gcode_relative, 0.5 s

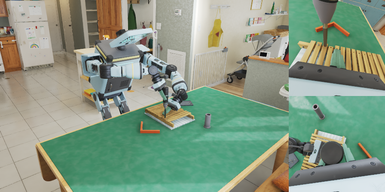R 672 -4 211, 46 22 -86, 43 -90 0, 36. L 631 24 60, -4 -85 -53, -100 5 0, 0. Base. Camera 1716 -1017 804, -73 57 -37, 62 78 0

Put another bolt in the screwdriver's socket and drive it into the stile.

T1 G91 G1 X0.0 Y0.0 Z0.0 A0.0 B0.0 C0.0 S26.4
